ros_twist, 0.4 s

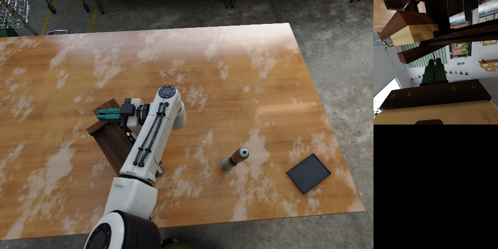R 621 540 210, -31 95 -10, -95 -31 2, 6. Base. Head 20 68. Camera 496 215 707, 35 13 -93, 34 -94 0

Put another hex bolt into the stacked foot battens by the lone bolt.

twist: {linear: {x: -0.002, y: 0.000, z: -0.006}, angular: {x: 0.00, y: 0.00, z: 0.00}}
gripper: {position: 0.000}
cmd_vel: {linear: {x: 0.000, y: 0.000}, angular: {z: 0.000}}
head: {pan: 0.00, tilt: 0.00}
